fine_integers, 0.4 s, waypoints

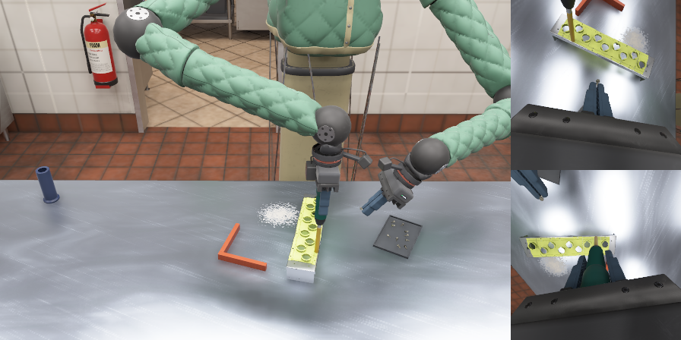R 753 -76 192, 5 -1 -100, 100 0 5, 34. L 681 54 120, 0 -62 -79, -100 0 0, 2. Base. Camera 1618 -223 877, -83 -1 -56, -1 100 0
75341,-7595,19220,21964,21893,408,3447,68107,5436,11957,18424,-18380,6386,174,0,0,0

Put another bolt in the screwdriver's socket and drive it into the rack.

72529,-6988,18769,20790,20668,1981,0,68030,5523,11901,18427,-18381,6385,0,2,-40,-2
